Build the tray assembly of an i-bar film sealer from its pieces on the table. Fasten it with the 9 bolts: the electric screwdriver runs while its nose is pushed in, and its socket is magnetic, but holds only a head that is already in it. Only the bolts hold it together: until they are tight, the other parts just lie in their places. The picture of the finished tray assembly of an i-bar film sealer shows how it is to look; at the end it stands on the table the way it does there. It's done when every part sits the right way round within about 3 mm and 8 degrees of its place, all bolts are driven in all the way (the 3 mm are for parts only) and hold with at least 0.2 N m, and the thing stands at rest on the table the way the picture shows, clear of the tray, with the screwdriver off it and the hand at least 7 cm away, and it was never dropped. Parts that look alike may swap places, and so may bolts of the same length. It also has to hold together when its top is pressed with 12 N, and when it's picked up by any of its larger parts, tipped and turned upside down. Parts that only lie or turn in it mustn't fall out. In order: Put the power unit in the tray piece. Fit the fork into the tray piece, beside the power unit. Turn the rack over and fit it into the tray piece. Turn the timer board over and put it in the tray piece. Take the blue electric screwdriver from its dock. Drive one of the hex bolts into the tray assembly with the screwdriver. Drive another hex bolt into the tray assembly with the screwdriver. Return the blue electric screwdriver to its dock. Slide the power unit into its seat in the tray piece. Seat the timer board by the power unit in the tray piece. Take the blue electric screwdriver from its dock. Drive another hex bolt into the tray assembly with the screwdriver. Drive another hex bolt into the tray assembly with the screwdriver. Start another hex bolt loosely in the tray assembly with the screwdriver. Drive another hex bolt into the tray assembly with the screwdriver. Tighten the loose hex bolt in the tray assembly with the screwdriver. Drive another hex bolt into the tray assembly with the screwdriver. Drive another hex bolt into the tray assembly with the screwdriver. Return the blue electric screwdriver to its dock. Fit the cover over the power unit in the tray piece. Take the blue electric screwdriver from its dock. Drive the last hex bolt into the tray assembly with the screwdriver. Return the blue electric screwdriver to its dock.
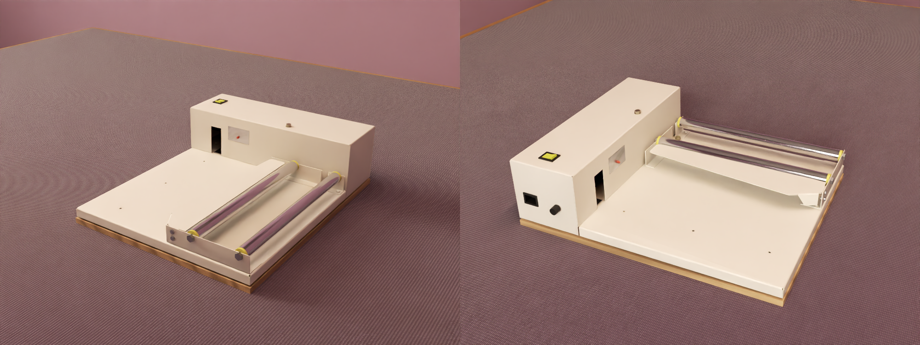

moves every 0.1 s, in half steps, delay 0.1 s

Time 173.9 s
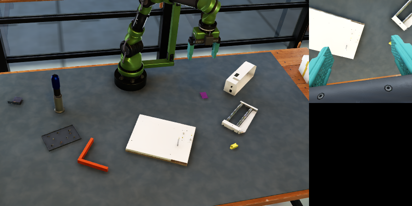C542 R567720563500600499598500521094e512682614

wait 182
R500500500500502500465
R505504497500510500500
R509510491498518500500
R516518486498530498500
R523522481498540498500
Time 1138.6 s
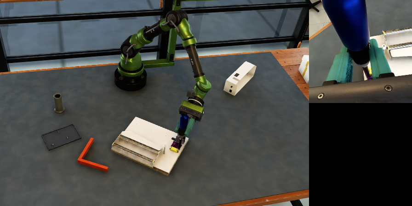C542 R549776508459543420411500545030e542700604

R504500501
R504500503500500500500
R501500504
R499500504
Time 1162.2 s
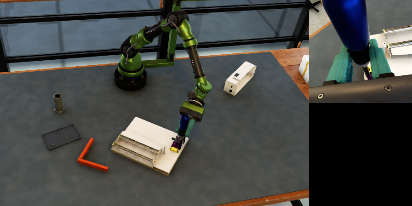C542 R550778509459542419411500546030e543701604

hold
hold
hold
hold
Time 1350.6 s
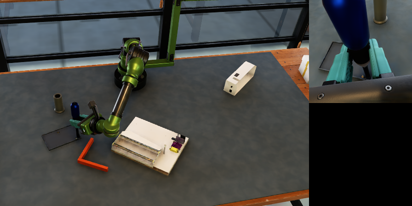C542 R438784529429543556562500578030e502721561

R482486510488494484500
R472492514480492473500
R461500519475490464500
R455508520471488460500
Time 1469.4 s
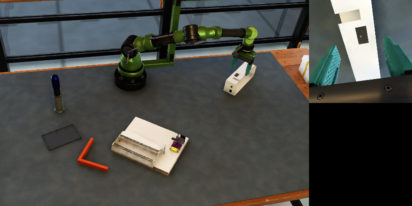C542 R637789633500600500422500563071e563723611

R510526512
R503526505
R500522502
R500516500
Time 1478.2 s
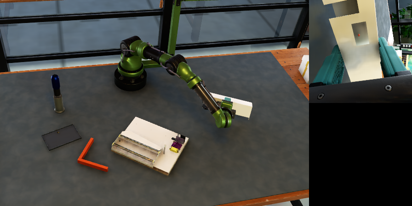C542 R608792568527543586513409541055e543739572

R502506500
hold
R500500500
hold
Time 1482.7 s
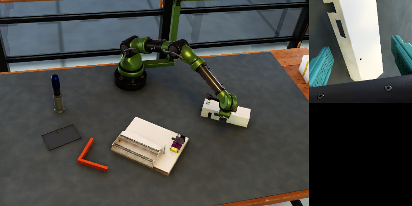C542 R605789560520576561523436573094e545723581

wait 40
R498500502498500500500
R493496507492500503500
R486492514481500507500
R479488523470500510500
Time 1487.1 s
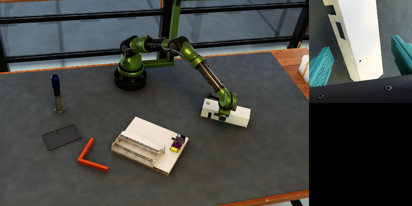C542 R604788561518581556525442577094e545717585

R471486530462500513500
R465482533453498516500
R463478533451498517500
R463478531453500516500
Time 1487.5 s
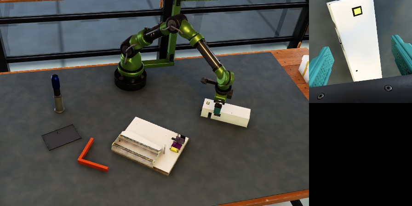C542 R596784569509596526529473592094e541699604

R468482528460500514500e463450563
R477486521468500512500
R486490514479500507500e477480521
R493496509489500505500
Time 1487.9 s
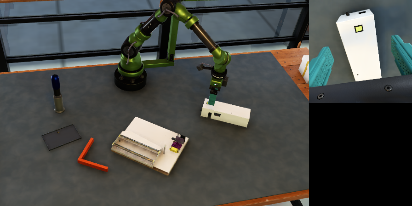C542 R591781573501600501530499595094e534691614

R498498502
hold
hold
hold
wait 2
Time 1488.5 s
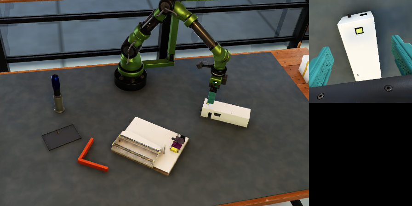C542 R591781574500600500530500595094e533690614

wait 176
R502502498500500500490
R510508497
R519514495e513512482
R530520490
R536526485500498500500e525526467
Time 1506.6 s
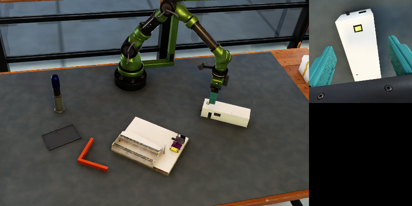C542 R594783573500600500530500595084e537693611

R540530486
R538530485
R538530487
R536530487
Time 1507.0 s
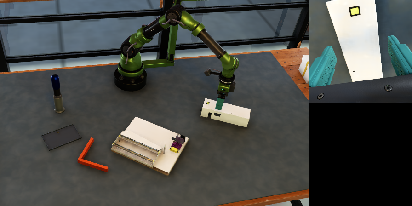C542 R602790570500600500529500596084e544701606

R526530490500498498500
R515530494
R507528497
R502522498
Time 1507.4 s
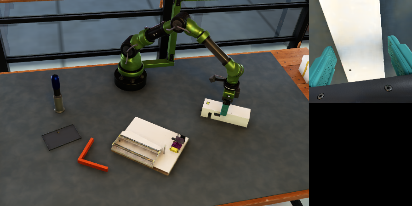C542 R607796568500600500528500596084e548706604

R500518500
R500510500
R500504500
hold
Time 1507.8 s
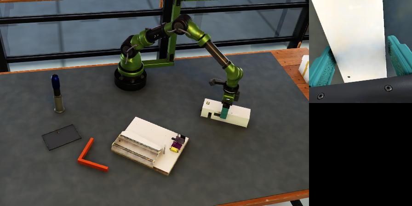C542 R608799568501600500529500596084e548707603

R500500500500500500460
R500500500500500500460
R500500500500500500460
hold
R500500500500500500460
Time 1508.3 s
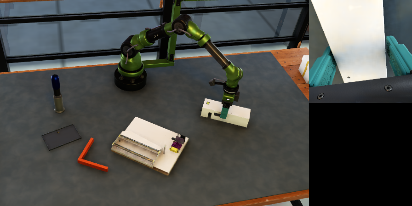C542 R608800567501600500529500596070e548707603

R500500500500500500490
R500500500500500500490
R500500500500500500490
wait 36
R500494502
R500486502
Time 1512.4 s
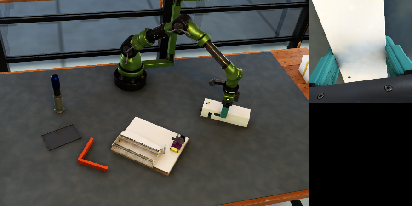C542 R607799568501600500529500596070e548706603

R496474497500504500500
R489462490500508500500
R474456482500516500500
R459456474500524500500
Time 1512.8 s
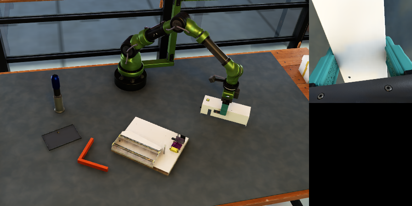C542 R605792566501600500535500594070e545703604

R446458466502534500500
R437458459502542500500
R430460456500544502500
R424462453500546502500
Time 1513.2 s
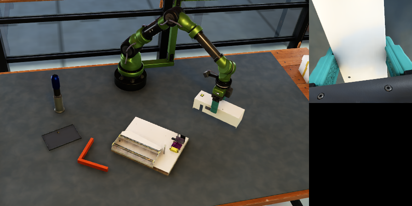C542 R591783557500600500561500579070e537696604

R424466451500548500500
R425470447500550500500
R420476448500550502500
R417480448500550502500
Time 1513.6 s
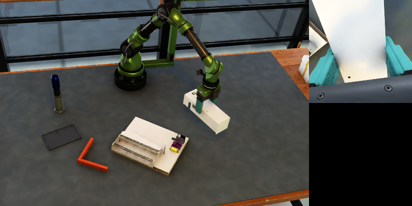C542 R574777546500600500586500551070e530692603

R419482448500550500500
R420484450500552500500
R420488450500552502500
R420492450500550502500
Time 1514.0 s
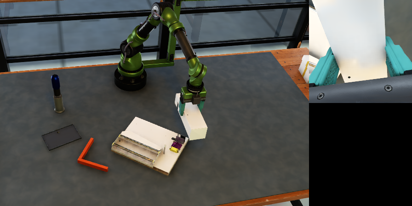C542 R556774534500600500599500513070e525691600

R420498450500550500500
R420504450500552500500
R424510451500548502500
R430514454498542502500
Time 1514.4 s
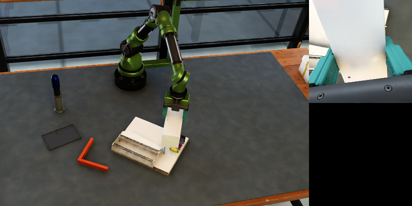C542 R539775523500600501597500475070e523693594

R446518466498534500500
R461520478500524500500e505514482
R478516487500514500500
R493512493500506500500
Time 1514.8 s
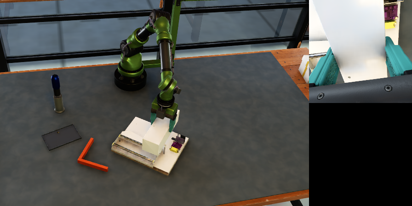C542 R530779518500600500590500456070e523695590

R498506498
hold
hold
R500498500
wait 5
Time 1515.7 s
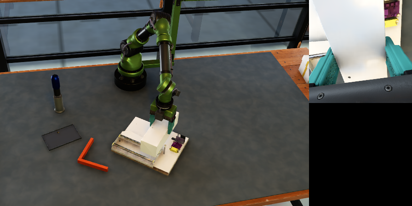C542 R529780517500600500590500455070e523696590

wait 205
R507498497
R520498491
R535498483
R544500478
R546500476
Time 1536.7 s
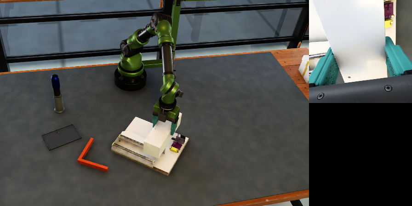C542 R535780515500600500590500455070e526699587

R546500476498502500500
R537504483
R521510491
R509516495
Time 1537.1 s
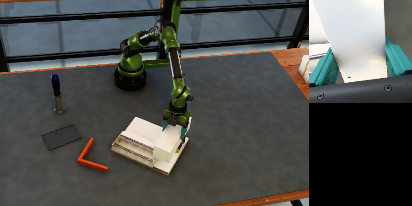C542 R543781510499600500589500455070e529704584

R502522498
R498526500
R498526500502500500500
R498528498
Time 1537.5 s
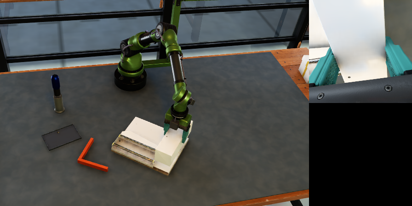C542 R544786510500600500589500455070e530706582

R500528498502500498500
R498528498
R498524498
R500516500
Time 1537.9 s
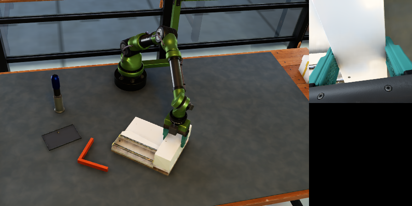C542 R544792509500600501589500455070e531708580

R500510500
R500506500
R500504500
R502502502
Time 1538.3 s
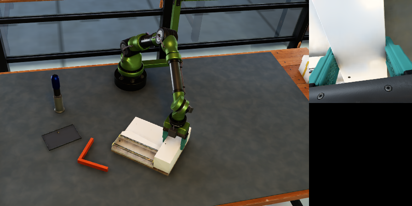C542 R544795509500600501589500455070e531709579

R501502504
R502500502
R502500502
R502502502500500500500
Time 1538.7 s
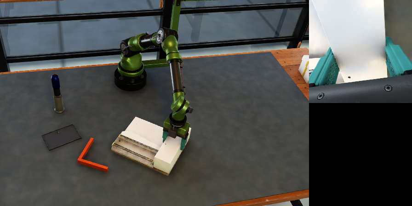C542 R544796510500600501589500455070e531709580

R502504502
R500502502500500500500
R498502502
R498502502
